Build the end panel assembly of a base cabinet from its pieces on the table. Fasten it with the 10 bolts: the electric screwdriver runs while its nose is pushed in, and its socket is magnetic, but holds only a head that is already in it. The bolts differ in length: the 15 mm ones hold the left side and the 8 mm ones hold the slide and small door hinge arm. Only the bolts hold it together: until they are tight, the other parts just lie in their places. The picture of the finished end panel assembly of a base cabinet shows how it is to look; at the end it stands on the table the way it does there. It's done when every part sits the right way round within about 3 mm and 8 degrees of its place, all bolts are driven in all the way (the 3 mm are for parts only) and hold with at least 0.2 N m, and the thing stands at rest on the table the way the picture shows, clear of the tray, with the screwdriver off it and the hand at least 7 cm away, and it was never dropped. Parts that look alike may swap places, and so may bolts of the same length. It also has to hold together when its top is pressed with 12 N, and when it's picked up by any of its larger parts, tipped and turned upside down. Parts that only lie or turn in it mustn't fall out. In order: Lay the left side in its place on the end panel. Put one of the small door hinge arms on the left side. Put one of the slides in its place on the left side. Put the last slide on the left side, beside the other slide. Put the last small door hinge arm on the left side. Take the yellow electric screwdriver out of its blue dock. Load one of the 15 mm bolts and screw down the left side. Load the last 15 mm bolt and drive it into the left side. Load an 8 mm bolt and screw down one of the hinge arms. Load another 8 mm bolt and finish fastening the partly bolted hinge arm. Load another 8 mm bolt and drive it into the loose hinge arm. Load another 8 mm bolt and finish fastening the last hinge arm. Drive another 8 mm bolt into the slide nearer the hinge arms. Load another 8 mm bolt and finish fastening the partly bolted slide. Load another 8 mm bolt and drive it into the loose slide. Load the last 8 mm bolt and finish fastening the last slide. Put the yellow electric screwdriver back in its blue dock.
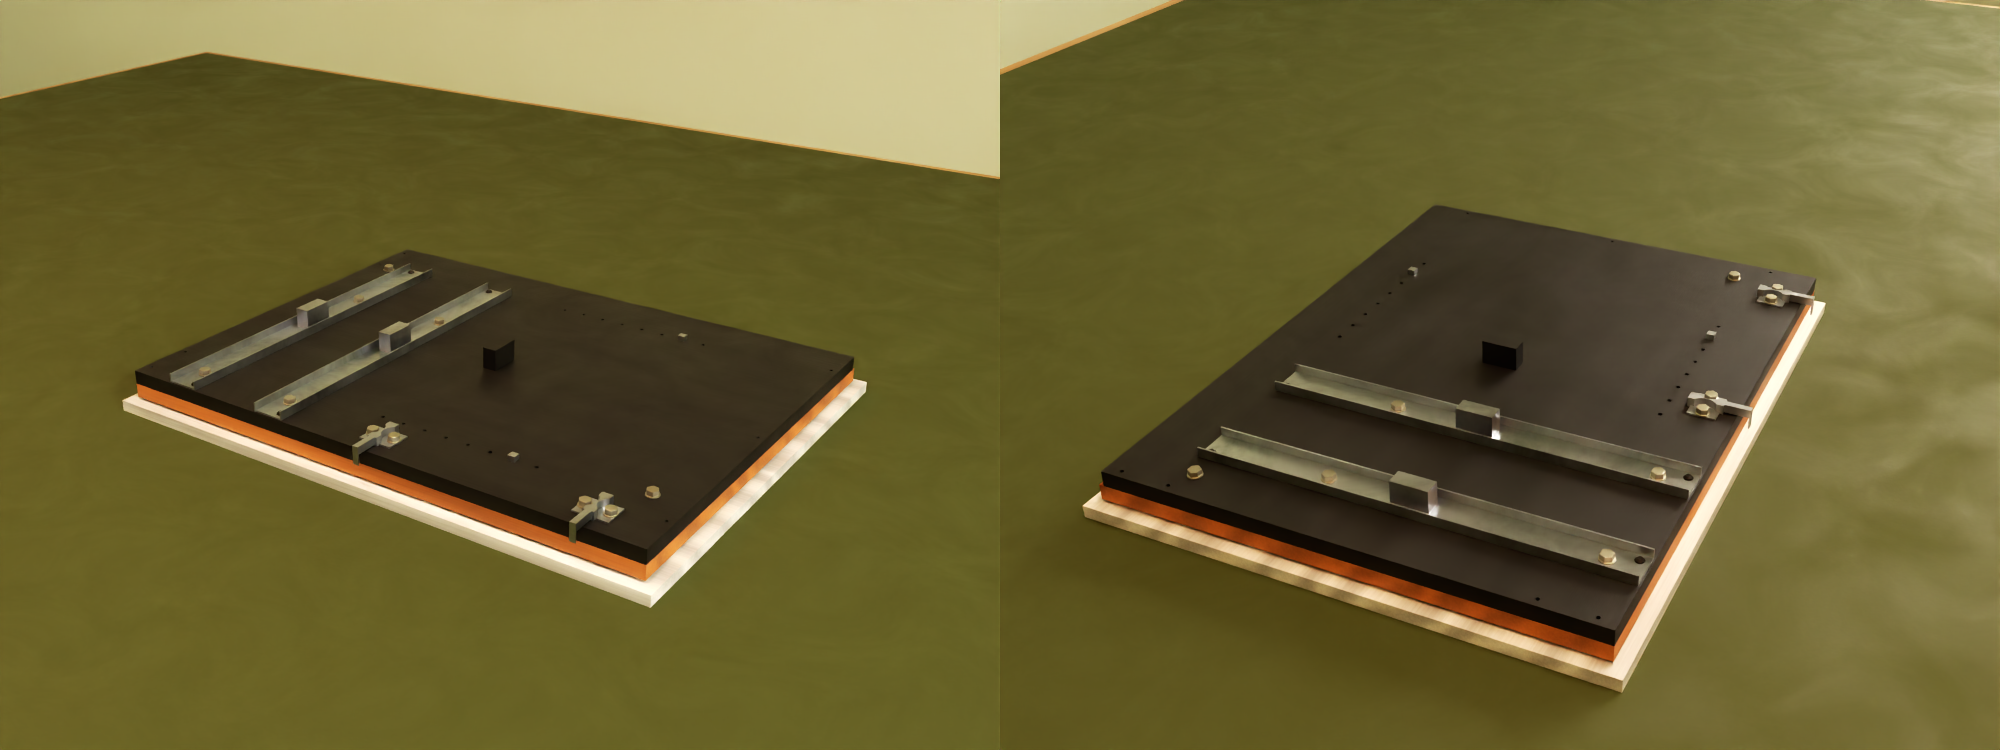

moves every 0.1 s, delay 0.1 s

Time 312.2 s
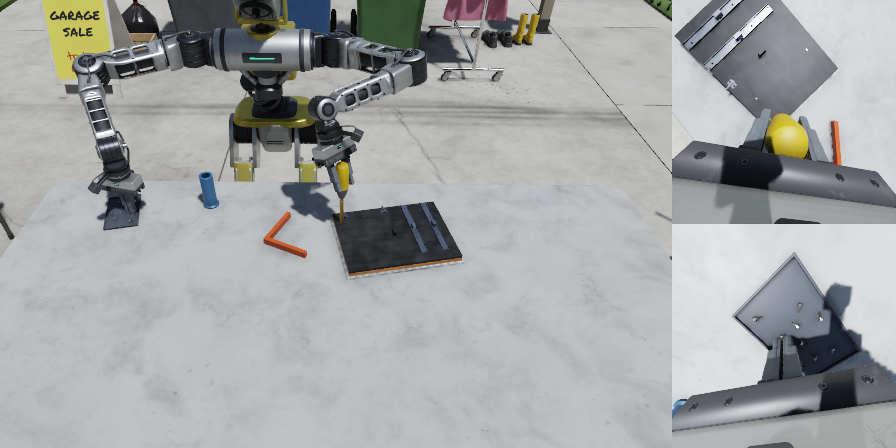C541 R348744538500600500403500526002e322662599 L507707519527593473429500430038e552648575

L500505500
hold
hold
hold
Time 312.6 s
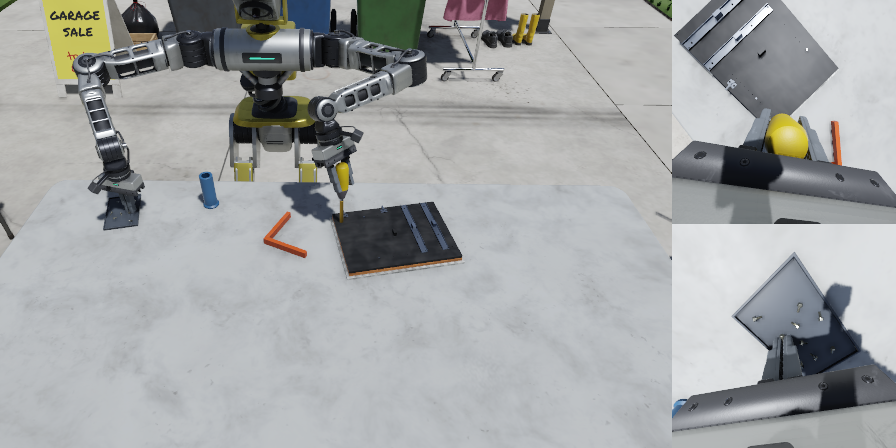C541 R348744538500600500403500526002e322662599 L507707519527593473430500429038e551648574

hold
hold
hold
hold
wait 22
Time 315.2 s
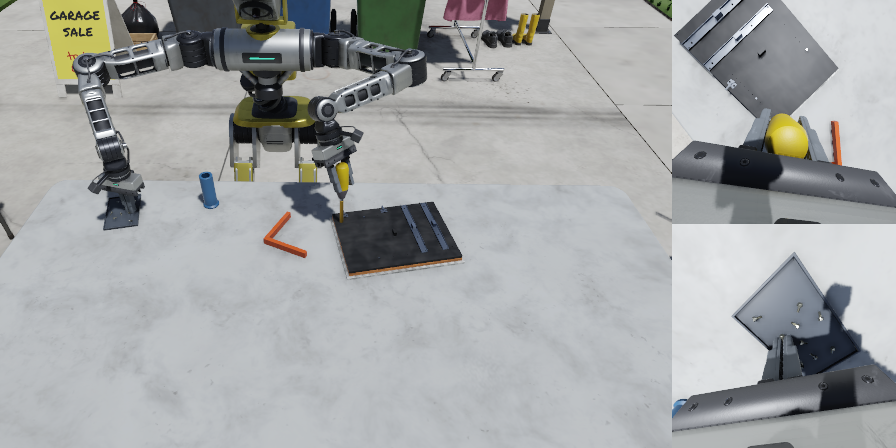C541 R348744538500600500403500526002e322662599 L507707519527593473429500429038e551648574

hold
hold
hold
hold
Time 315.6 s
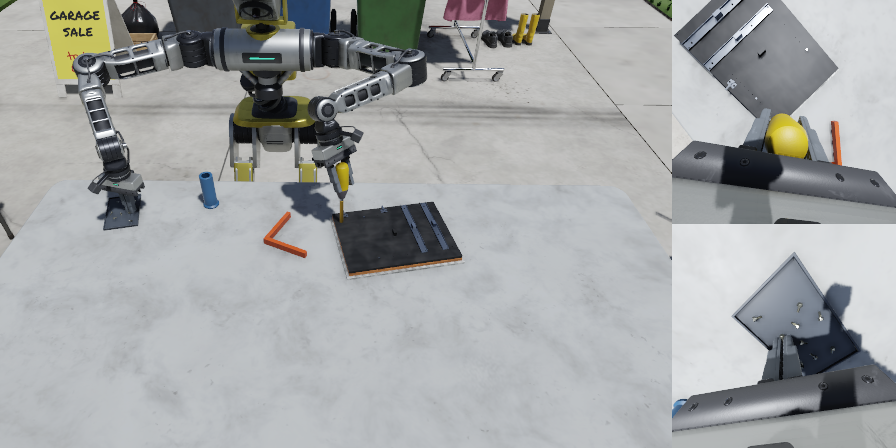C541 R348744538500600500403500526002e322662599 L507707519527593473429500430038e551648574

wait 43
R500499500 L500503500
R500495500 L500501500
R501487499500498499500 L499497500
R507482498501493496500 L499492501
R517482497503485491500 L498485501
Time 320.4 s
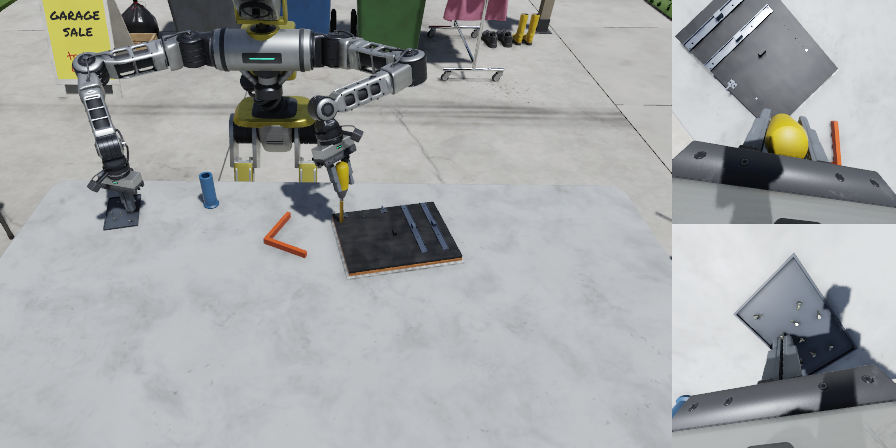C541 R348741538500600500403500525002e322662600 L507707519527593473429500429038e551647574

R526485497504477486500 L493478502
R533489496504472482500 L483478502500502500500
R535492495502469479500 L471479502500505500500
R535491495499469477500 L459482502500506500500
